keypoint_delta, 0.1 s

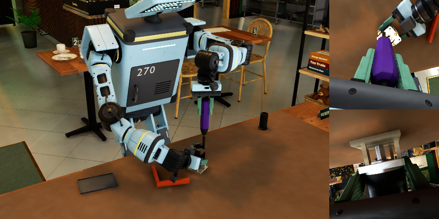R 135 824 1341, 51 43 74, -82 0 57, 60. L 155 596 1328, 0 100 -2, -100 0 -2, 32. Camera 870, 0 40 91, 100 1 0

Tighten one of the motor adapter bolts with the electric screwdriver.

R500501500496500502506500495 L499504499506500501494500501
